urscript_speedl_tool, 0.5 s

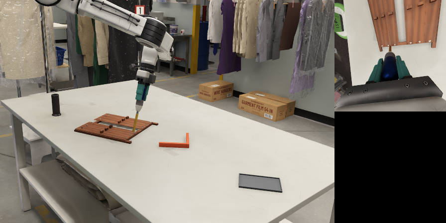R -108 465 1584, -19 95 -25, 39 30 87, 34. Base. Camera 644, 1 32 95, 100 -3 0

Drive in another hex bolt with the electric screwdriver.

speedl(in_tool([0.012, -0.046, -0.011, -0.52, -0.12, 0.00]), a=5)
rq_move(254)
set_base([0.000, 0.000, 0.000])
